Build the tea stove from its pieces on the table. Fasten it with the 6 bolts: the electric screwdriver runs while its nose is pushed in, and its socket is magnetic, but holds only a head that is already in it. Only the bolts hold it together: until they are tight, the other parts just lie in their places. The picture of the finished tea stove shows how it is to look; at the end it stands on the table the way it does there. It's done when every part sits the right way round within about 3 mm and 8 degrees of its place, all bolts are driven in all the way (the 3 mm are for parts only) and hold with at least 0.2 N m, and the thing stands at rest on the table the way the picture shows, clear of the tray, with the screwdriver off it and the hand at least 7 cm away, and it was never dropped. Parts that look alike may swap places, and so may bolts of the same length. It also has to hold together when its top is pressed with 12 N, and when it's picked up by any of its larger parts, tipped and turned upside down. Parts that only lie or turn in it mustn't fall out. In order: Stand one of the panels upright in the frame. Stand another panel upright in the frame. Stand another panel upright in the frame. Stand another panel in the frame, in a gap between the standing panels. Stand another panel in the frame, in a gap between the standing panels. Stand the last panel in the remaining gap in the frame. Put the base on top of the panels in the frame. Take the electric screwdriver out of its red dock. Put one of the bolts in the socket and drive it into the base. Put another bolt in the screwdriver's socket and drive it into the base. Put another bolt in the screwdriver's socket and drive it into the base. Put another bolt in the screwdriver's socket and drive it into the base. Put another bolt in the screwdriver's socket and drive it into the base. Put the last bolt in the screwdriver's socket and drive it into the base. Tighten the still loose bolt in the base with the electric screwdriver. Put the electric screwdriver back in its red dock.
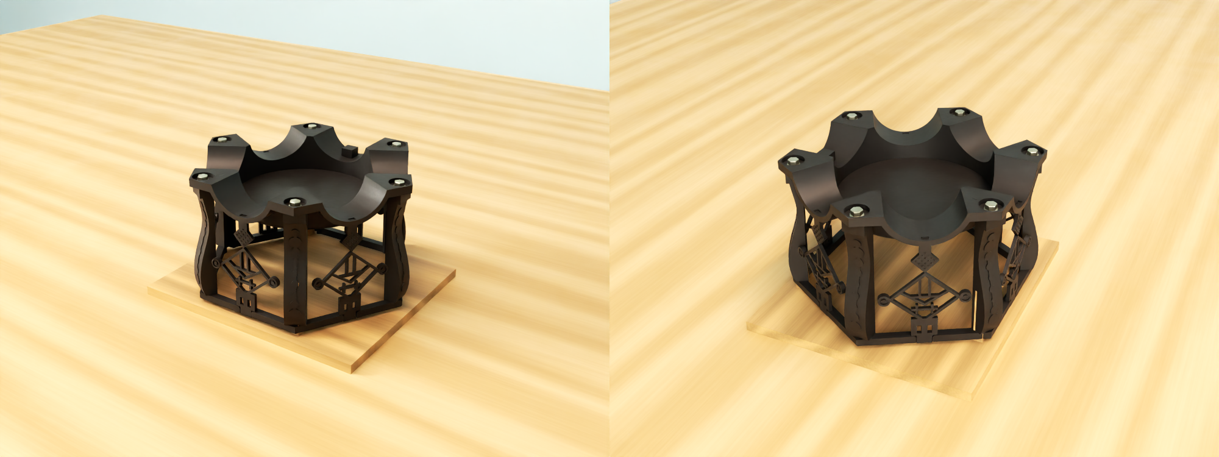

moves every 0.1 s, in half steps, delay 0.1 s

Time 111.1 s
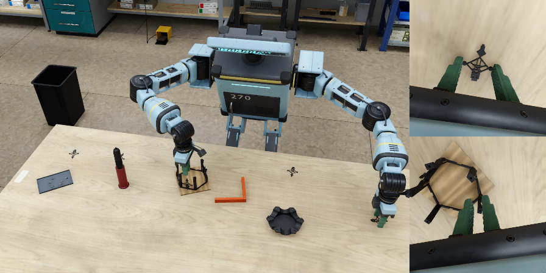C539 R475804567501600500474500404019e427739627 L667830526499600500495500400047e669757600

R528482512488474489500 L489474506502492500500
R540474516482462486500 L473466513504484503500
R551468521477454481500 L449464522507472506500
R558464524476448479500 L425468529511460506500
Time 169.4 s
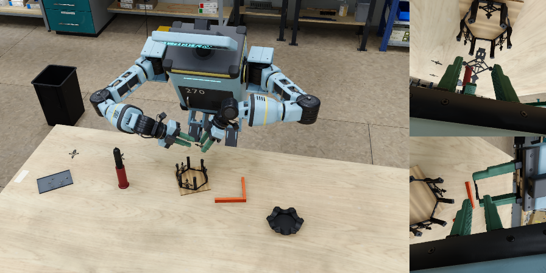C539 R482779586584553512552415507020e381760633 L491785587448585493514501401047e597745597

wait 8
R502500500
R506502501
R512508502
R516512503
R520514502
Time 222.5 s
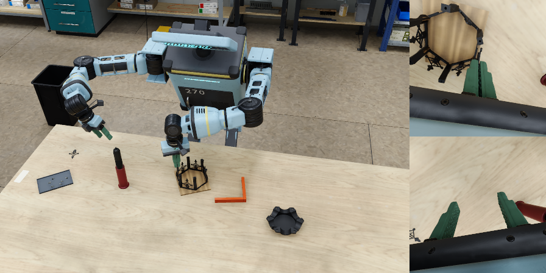C539 R379796615538592510581472448062e351746686 L464804578500600501404500473002e541741588

R408536520483472521500
R407546524486470520500
R409550526490470520500
R413552525492470521500
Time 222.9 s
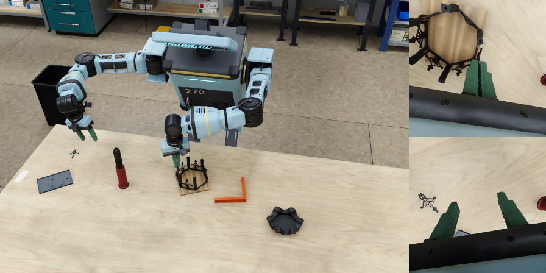C539 R358804620522597504594480471062e350747695 L464804578500600501404500473002e541741588

R419554524492470521500
R420554522492470521500
R435550517494476517500
R454546515496484511500
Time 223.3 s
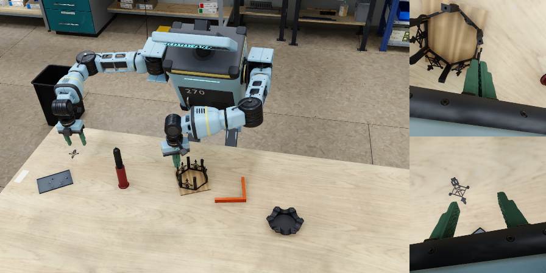C539 R340815626506600502600494494062e350748700 L464804578500600501404500473002e541741588

R478534508496492507500
R494520501
R500510498
R500504500500500500500
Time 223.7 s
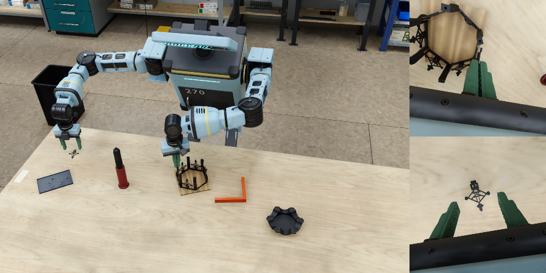C539 R334823628500600500600500502062e350749701 L464804578500600501404500473002e541741588

hold
R500500500
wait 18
L498504502
L500512502
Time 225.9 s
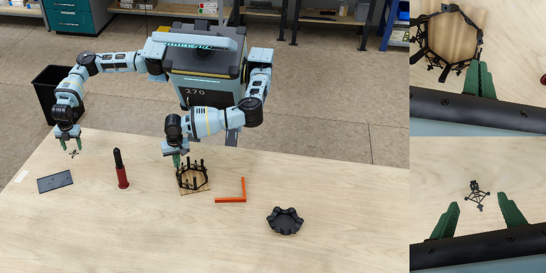C539 R334824628500600500600500502062e350749700 L464804578500600501404500473002e541741588

L500522502498502500500
L502534502
L501540504
L501538504
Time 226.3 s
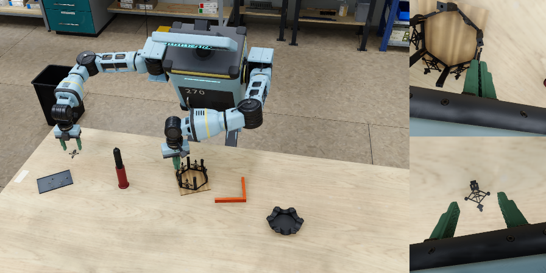C539 R334824628500600500600500502062e350749700 L464808578500600500403500474002e540744588

L499530504
L500520500
L500512500
hold
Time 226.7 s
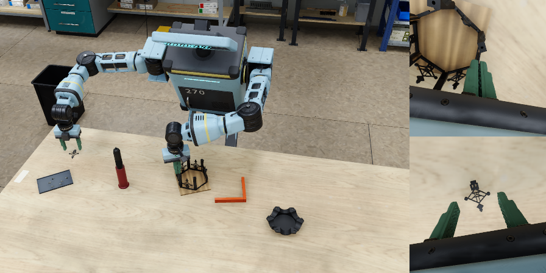C539 R334824628500600500600500502062e350749700 L464815579500600500404500474002e540747588

hold
hold
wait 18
L500502500
L500502498
